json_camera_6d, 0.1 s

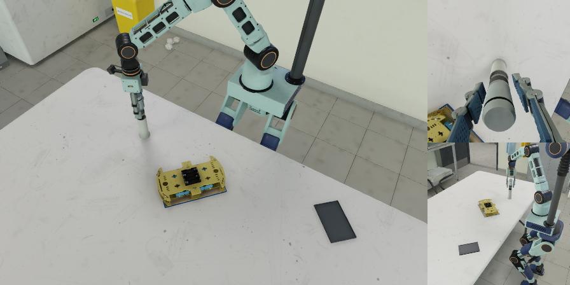R -291 -134 1276, -3 63 77, 3 -77 64, 52. Base. Camera 1830, 3 -63 -77
{"arm": {"position": [-0.291, -0.134, 1.276], "rotation": [-0.999, -0.040, -0.006, 0.027, -0.772, 0.635], "gripper": 0.052}, "base": [0.000, 0.000, 0.000]}

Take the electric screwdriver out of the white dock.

{"arm": {"position": [-0.291, -0.134, 1.276], "rotation": [-0.999, -0.041, -0.007, 0.027, -0.772, 0.635], "gripper": 0.021}, "base": [0.000, 0.000, 0.000]}
